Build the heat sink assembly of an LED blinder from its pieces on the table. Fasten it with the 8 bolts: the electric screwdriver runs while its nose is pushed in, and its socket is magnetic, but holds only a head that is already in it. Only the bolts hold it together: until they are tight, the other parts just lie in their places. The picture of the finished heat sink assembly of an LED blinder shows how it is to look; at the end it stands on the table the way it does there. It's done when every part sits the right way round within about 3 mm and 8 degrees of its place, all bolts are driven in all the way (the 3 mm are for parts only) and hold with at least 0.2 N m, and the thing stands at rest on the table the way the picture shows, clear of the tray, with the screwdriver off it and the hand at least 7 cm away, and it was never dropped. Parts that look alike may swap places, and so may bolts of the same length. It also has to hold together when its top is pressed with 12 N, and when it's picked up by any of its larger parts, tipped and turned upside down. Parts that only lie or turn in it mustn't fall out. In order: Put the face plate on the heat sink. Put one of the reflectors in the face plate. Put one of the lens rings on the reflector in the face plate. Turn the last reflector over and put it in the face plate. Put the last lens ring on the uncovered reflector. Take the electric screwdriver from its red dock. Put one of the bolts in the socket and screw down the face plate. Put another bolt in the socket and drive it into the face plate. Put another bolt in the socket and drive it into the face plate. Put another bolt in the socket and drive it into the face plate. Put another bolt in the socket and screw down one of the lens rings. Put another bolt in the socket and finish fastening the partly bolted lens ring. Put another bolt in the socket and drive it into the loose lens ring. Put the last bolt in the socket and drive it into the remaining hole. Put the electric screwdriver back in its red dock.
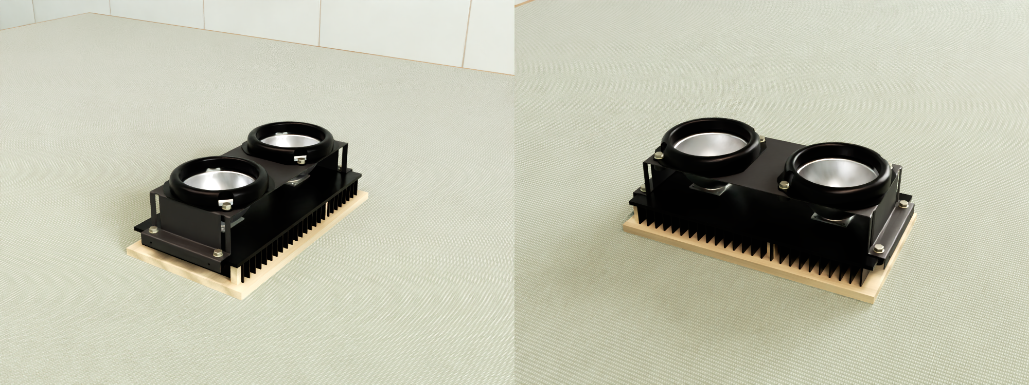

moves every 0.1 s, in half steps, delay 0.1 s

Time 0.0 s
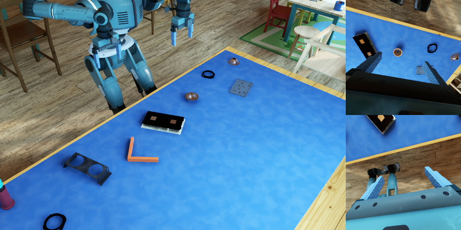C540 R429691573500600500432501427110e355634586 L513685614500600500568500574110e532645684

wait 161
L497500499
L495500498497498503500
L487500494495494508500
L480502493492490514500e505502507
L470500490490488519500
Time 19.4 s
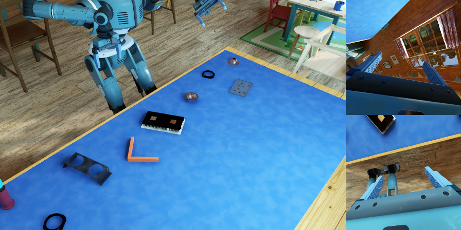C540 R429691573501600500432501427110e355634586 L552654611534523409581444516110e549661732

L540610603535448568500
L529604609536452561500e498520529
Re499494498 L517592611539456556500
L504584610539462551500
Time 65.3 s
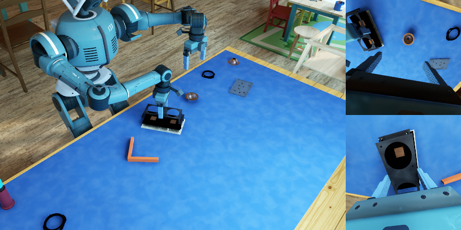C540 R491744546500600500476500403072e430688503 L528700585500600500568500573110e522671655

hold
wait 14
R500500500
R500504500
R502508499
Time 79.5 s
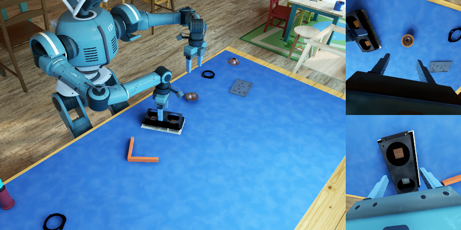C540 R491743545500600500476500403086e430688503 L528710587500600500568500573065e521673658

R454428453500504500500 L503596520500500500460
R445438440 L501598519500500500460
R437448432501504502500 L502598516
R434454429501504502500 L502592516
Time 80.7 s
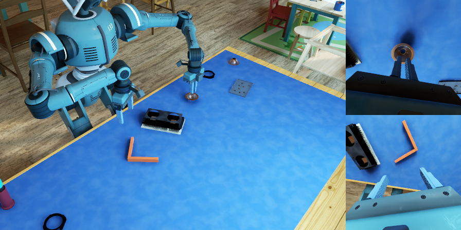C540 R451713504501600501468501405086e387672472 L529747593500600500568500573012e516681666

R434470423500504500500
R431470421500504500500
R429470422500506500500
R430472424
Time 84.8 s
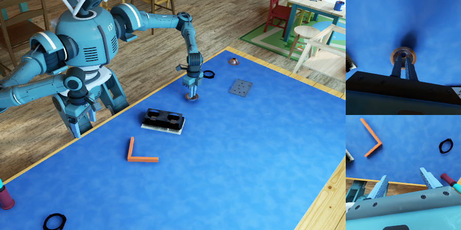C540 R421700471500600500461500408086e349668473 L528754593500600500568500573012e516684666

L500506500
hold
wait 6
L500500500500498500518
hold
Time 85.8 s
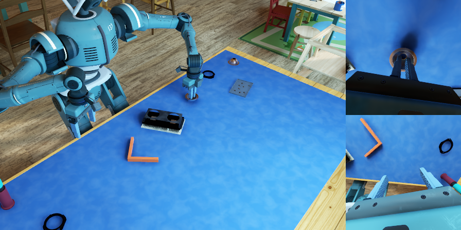C540 R421700471500600500461500408086e349668473 L528756593500600500568500573012e516684665

L500500500500500500500
hold
hold
hold
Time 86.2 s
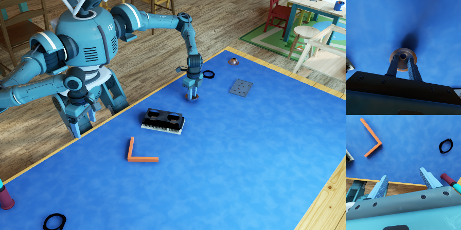C540 R421700471500600500461500408086e349668473 L528756593500600500568500574026e516684665

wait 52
L500498500
L500492500
L500480500
L500464500
L497444493
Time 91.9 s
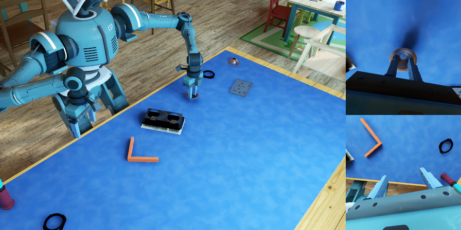C540 R421700471500600500461500408086e349668473 L528753593500600500568500574026e516684666

L489428476
L481426456
L471436436
L464448424502502499500e529506425
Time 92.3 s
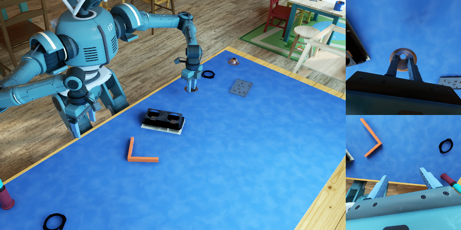C540 R421700471500600500461500408086e349668473 L526741589500600500568500574026e518682663

Re498496501 L459456417
L456462414
L453472411
L452482409
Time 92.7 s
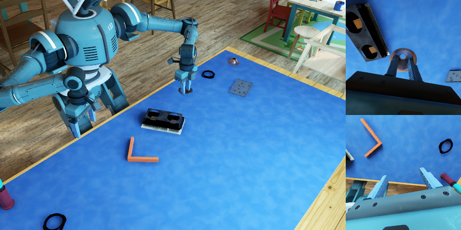C540 R421700471500600500461500408086e349667473 L517730570501600501568499573026e523682646

L453490405501502497500
L455504406
L459524415
L469540437
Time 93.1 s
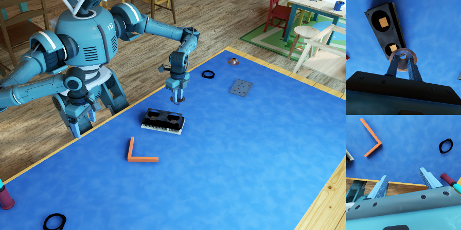C540 R421700471500600500461500408086e349667473 L507729550502600501569498573026e523685623

L482550464
L493544488
L497530499
L500514500
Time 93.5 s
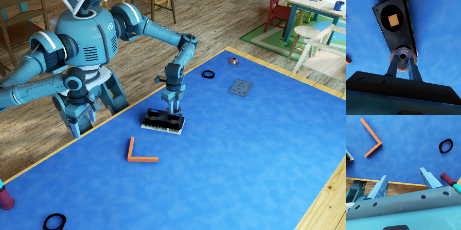C540 R421700471500600500461500408086e349667473 L503738543502600501569498573026e520690615

hold
hold
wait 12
L501504502
L501510502
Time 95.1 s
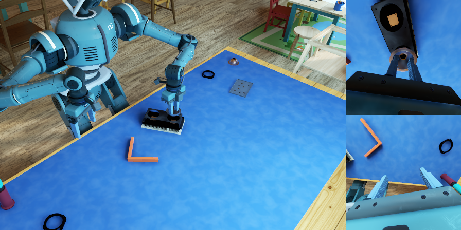C540 R421700471500600500461500408086e349667473 L503739543502600501569498572026e520690615

L501518502
L500524500
L500528500
L498526501
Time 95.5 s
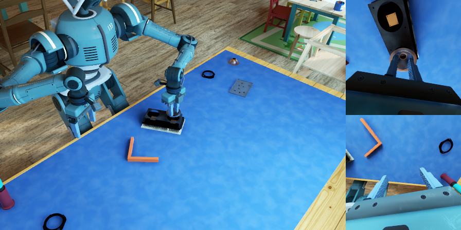C540 R421700471500600500461500408086e349667473 L503743544502600501569498573026e520692616

L499520503
L501512502
L503506501
hold
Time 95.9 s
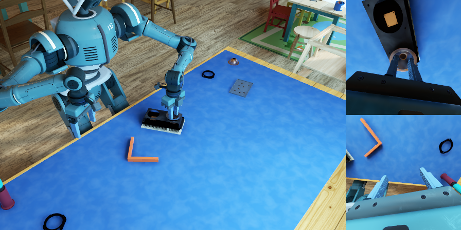C540 R421700471500600500461500408086e349667473 L503747544502600501569498572026e519694616

L500500500
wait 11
L499500498
L499500496
hold
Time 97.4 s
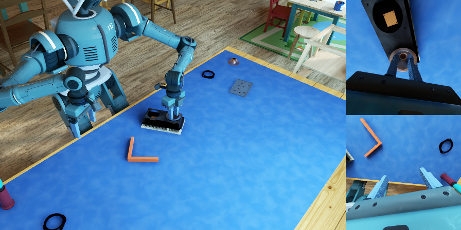C540 R421700471500600500461500408086e349667473 L503747544502600501569498572026e519694616

hold
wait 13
R500502500 L500502500
R500510500 L500510500
R500516500e500516500 L500516500e503512497
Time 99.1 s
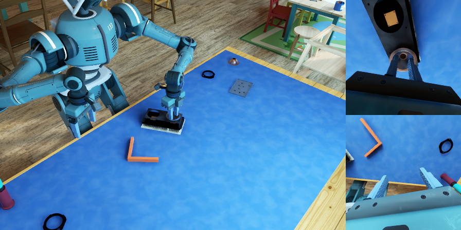C540 R421700471500600500461500408086e349667473 L503747543502600501569498572026e519694616

R500514500 L500516500
R500506500
hold
hold
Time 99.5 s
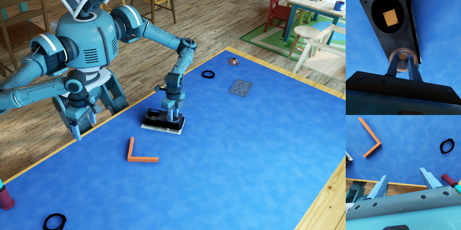C540 R421702471500600500461500408086e349669473 L503750543502600501569498572026e520696616

hold
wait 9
L500502500503500501490
L500502500503500501490
L500504500500500500490
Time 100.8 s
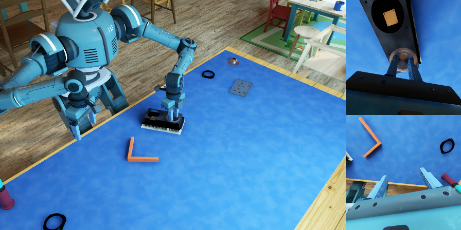C540 R421702471500600500461500408086e349669473 L503750543502600502569498573023e519695615

L500502500500500500496
L500500500500500500500
L500498500
hold
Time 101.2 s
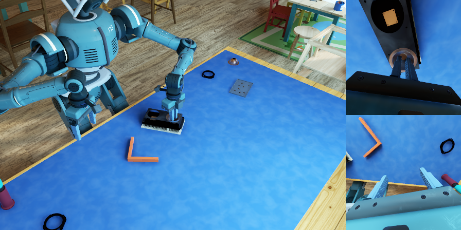C540 R421702471500600500461500408086e349669473 L503750543501600502569498573012e519696615

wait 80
L500498500
L500492500
L500478500
L498460501
